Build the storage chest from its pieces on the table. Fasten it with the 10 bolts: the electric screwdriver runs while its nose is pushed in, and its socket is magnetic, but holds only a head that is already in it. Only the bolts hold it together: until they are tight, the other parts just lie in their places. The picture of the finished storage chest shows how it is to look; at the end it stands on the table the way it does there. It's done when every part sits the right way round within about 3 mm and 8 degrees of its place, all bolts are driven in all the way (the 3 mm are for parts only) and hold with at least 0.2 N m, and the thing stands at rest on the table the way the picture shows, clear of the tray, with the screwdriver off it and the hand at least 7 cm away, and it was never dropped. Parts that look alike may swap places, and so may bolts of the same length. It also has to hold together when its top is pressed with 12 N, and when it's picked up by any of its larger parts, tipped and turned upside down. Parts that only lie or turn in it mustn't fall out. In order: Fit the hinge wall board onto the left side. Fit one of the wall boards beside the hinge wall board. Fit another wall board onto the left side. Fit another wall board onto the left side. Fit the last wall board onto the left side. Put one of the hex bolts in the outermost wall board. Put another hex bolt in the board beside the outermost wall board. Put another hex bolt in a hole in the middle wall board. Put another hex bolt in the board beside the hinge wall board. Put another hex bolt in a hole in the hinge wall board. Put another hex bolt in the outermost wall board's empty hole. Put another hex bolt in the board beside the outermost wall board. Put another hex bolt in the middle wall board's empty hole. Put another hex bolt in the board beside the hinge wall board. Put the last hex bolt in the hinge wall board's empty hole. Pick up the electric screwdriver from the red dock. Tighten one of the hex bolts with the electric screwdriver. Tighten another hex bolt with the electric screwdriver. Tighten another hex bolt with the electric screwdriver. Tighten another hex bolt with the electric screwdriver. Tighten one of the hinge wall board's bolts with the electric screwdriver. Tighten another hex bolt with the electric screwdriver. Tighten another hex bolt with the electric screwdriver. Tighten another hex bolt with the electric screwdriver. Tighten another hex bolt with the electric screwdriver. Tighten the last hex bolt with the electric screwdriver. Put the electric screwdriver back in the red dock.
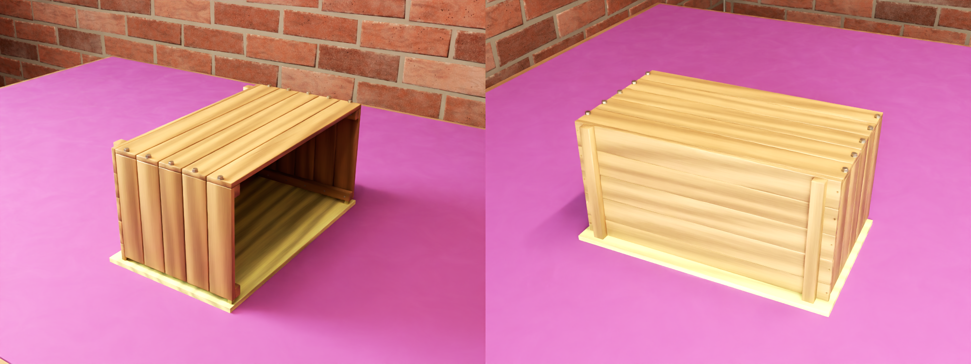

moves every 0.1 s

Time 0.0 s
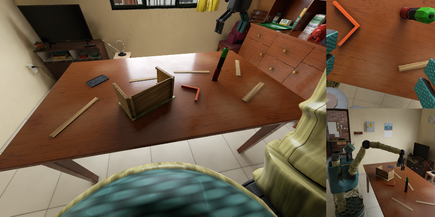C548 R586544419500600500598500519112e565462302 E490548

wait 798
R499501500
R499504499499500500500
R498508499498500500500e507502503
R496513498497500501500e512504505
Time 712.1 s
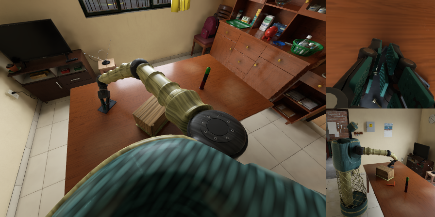C555 R379697388507571430401500490010e469598384 E450554

hold
hold
hold
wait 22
R500500499500500500495
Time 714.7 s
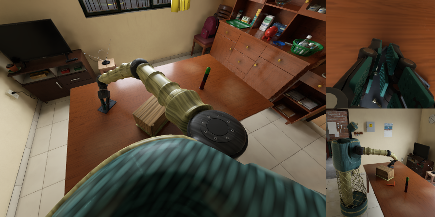C555 R379697388507571430401500490010e470598384 E450554

R500500499500500500495
R500500499500500500495
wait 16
R501499500
R502495499501501500500
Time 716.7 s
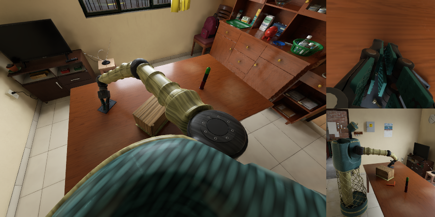C555 R379697388507571430401500490006e470598384 E450554

R504490498503502500500
R509484494505503500500
R515478489508504501500
R522474484511505501500
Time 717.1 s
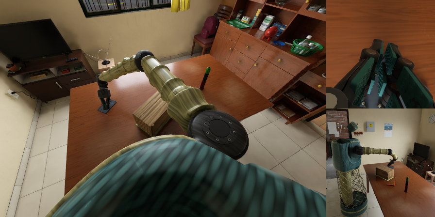C555 R382693386505575434400500493006e479586390 E450554

R527471480514507500500
R531471476515508500500
R532472475516509499500e538442509
R533473475516509498500
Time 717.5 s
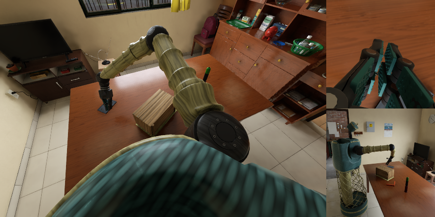C555 R394681377498587451400500504006e496561397 E450554

R533475476516508498500
R532477475516508497500
R532479473516509496500
R533480473517509496500e487433473
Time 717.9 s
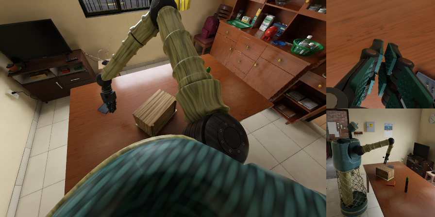C555 R409670365495597476402500519006e501534392 E450554

R534482473517508495500
R535482473516508494500
R534484474516508494500
R532487474516508494500e453446442
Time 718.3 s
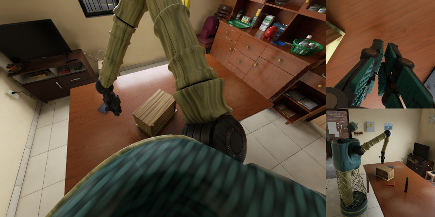C555 R424663354499600500405499531006e489505374 E450554

R533489474515509493500
R535491474515509492500
R537492474516509492500e452473436
R537494473516509491500
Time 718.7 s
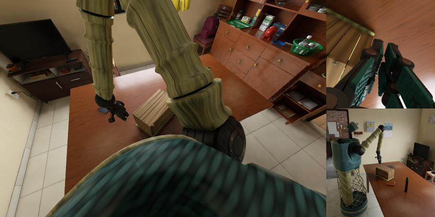C555 R440659343510597522410499544006e469489347 E450554

R536496474515508491500
R535500475514508491500e457503454
R533504477513508491500
R529506481511507492500
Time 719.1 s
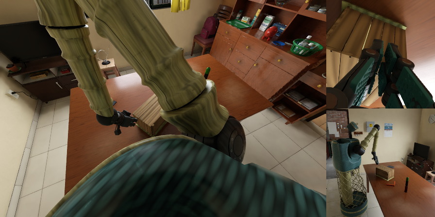C555 R456659332525588539416499554006e451489327 E450554

R523506485509506493500
R517506491506504495500
R511506496504503496500
R506505499
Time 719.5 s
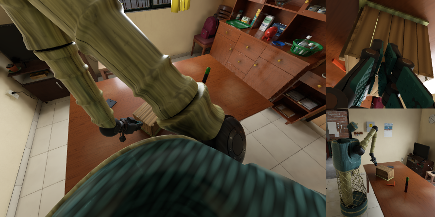C555 R463661328533582546419500559006e441495319 E450554

R502503500e497505503
hold
R500501500
hold
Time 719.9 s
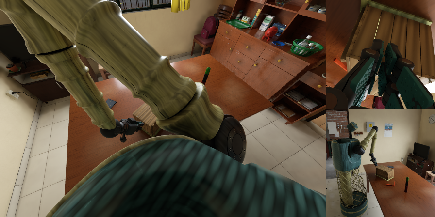C555 R464662328535581546420500560006e440496319 E450554

hold
hold
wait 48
R500500501
R501500502
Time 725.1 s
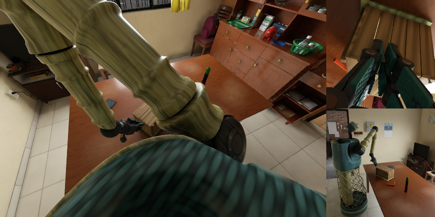C555 R464662328535581546420500560006e440497319 E450554

R502500503
R504501505
R506502506
R505502505
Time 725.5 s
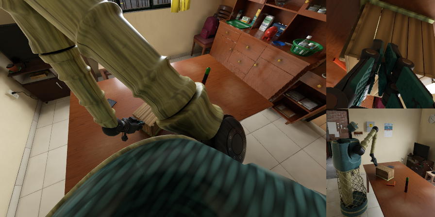C555 R465663330535581546420500560006e440497320 E450554

R502502504
R501503502
R500503500
R500502500
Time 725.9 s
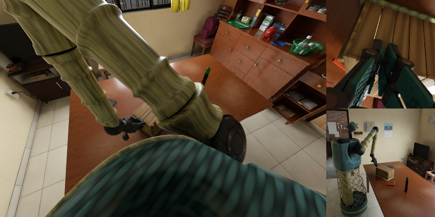C555 R466664331535581546420500560006e440498321 E450554

hold
hold
hold
hold
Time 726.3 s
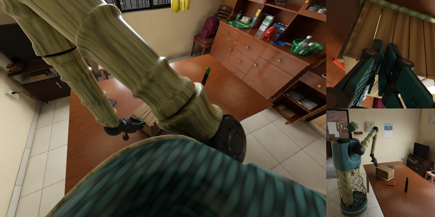C555 R466664332535581546420500560006e440498321 E450554

hold
hold
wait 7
R500500501
R500499501
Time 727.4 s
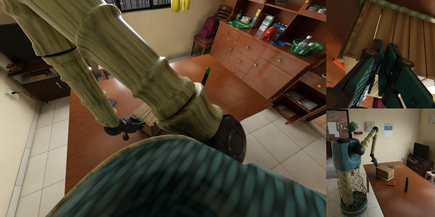C555 R466664332535581546420500560006e440498321 E450554

R500498500
hold
hold
R500501500
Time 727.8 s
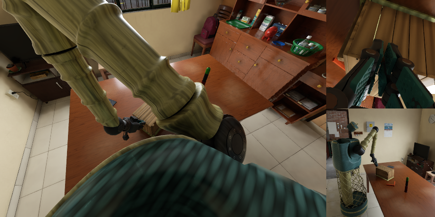C555 R466664332535581546420500560006e440498321 E450554

hold
R500501500
hold
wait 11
R500501500
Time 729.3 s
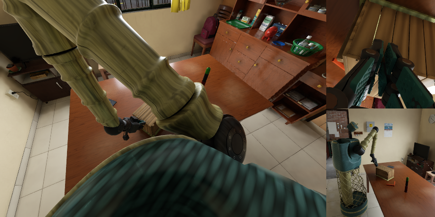C555 R466664332535581546420500560006e440498321 E450554

R500502500
hold
hold
hold
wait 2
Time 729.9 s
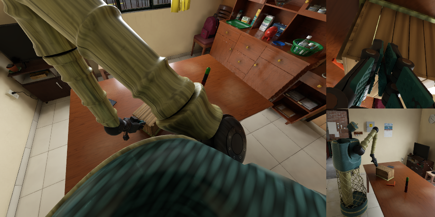C555 R466665332535581546420500560006e439499321 E450554

hold
hold
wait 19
R500501500
R500502500
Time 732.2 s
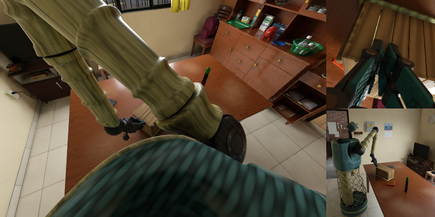C555 R466665332535581546420500560006e439499321 E450554

R500502500500500500507
hold
hold
hold
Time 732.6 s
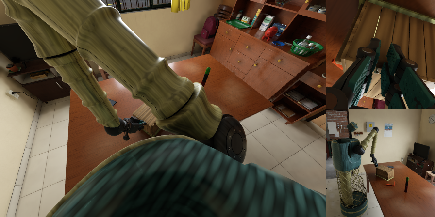C555 R466666332535581546420500560013e439499321 E450554

hold
hold
hold
hold
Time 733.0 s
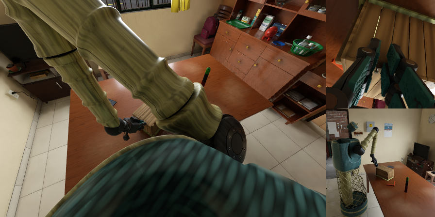C555 R466665332535581546420500560013e439499321 E450554

hold
hold
hold
hold
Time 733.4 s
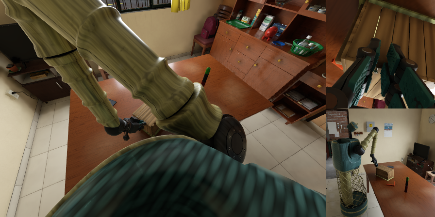C555 R466665332535581546420500560013e439499321 E450554

hold
hold
hold
hold
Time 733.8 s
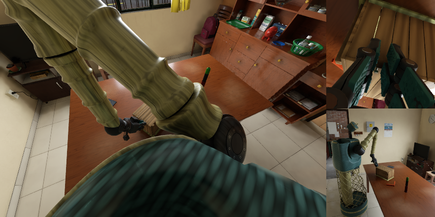C555 R466665332535581546420500560013e439499321 E450554

hold
hold
hold
hold
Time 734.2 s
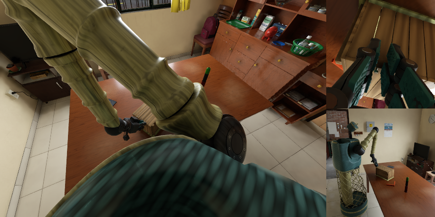C555 R466665332535581546420500560013e439499321 E450554

hold
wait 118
R500497500500501500500
R499494500500502500500
R495490501499505501500e515489509
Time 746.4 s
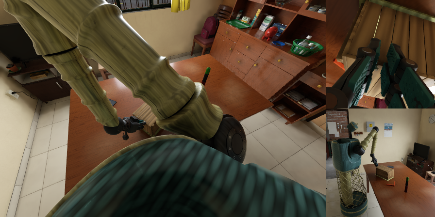C555 R466664332536582545422500562013e440498321 E450554

R490487504498508502500
R485485508497512503500
R483484510497515503500
R480485513497517503500
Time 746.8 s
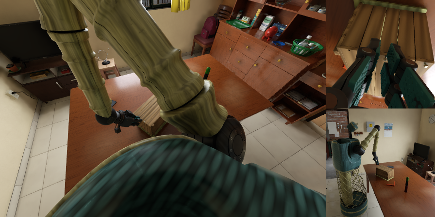C555 R459657335540585535435500576013e452491330 E450554

R479488515497518504500e535495536
R481490517497518504500
R483491518497519504500
R484491517498519505500
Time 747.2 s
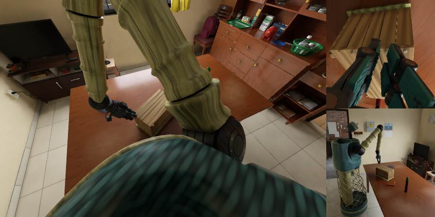C555 R451653342542589519459500591013e466489344 E450554

R485491516499518505500
R485491515499518505500
R484492516499518505500e524503521
R484492518499518505500
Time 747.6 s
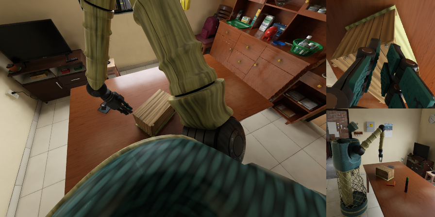C555 R444649350539592506484500599013e477489353 E450554

R484492519499518505500
R484493519500518505500
R484495518501518505500
R484495519501518505500
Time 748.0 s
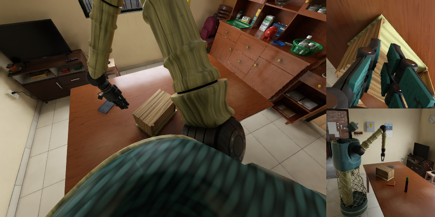C555 R438646357533594497509500600013e484491359 E450554

R484495520501518506500
R485495519501518506500e513503510
R484495517502518505500
R484496516502518505500
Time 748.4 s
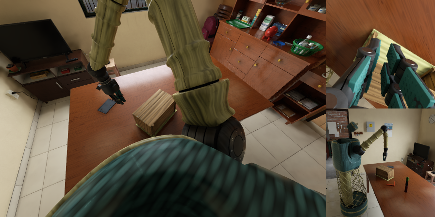C555 R431644365524597491535500594013e488492363 E450554

R485496516502518505500
R486496518503518505500
R487497518503518504500
R486497517503518504500e501500499
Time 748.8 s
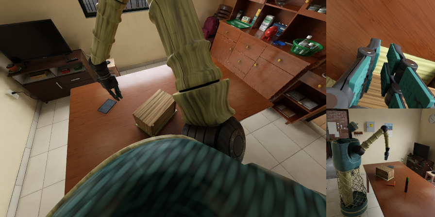C555 R424643373514598489562500578013e489492363 E450554

R486497516504519504500
R486497517504519504500
R487496517504518504500
R487497516505517503500
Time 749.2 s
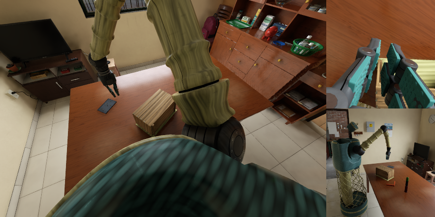C555 R418641381506600492581500558013e487491361 E450554

R487499515505518503500
R487502514505518503500e486499492
R487504514505518502500
R487505514505518502500
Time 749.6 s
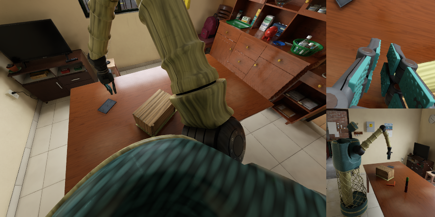C555 R413642387501600497593500537013e481490357 E450554

R487507512505518502500
R487508512506518501500
R488509511506518501500
R489509511506518501500
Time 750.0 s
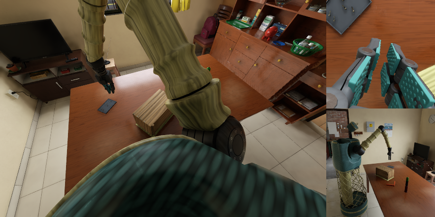C555 R408646392500600505599500511013e470492351 E450554

R490509511505518500500
R490510510505518500500
R489510510506518499500
R490512509506519499500e468514480
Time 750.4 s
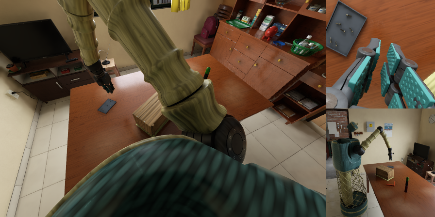C555 R402651397503599513598500480013e456496343 E450554

R489512508506519499500
R491514507505518498500
R492514508505518498500
R492515506505518498500
